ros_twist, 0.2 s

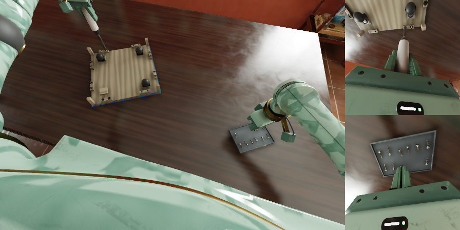R 425 -217 792, -1 0 -100, -60 80 0, 3. L 643 527 946, 31 5 -95, -17 99 -1, 30. Base. Camera 138 18 1321, 42 13 -90, 29 -96 0

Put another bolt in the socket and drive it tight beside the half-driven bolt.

right_twist: {linear: {x: 0.000, y: 0.000, z: 0.000}, angular: {x: 0.00, y: 0.00, z: 0.00}}
right_gripper: {position: 0.005}
left_twist: {linear: {x: 0.000, y: -0.001, z: -0.009}, angular: {x: 0.00, y: 0.00, z: 0.00}}
left_gripper: {position: 0.000}
cmd_vel: {linear: {x: 0.000, y: 0.000}, angular: {z: 0.00}}
